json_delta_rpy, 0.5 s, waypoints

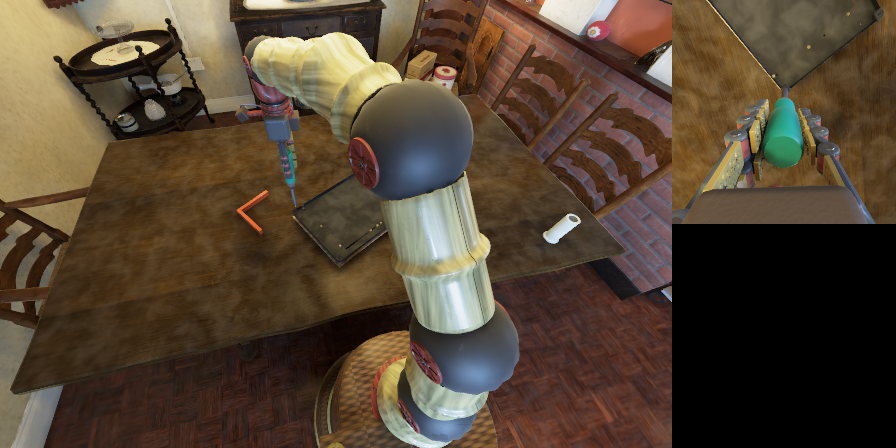R 625 180 1009, 1 -1 -100, -99 16 -1, 34. Base. Camera 48 177 1536, 56 -13 -82, -22 -97 0

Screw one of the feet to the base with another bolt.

{"arm": {"position": {"x": 0.1, "y": 6.0, "z": -15.4}, "rotation": {"roll": 0.0, "pitch": 0.1, "yaw": 0.0}, "grip": 0.00}, "base": {"forward": 0.0, "left": -0.2, "turn_left": 0.0}}
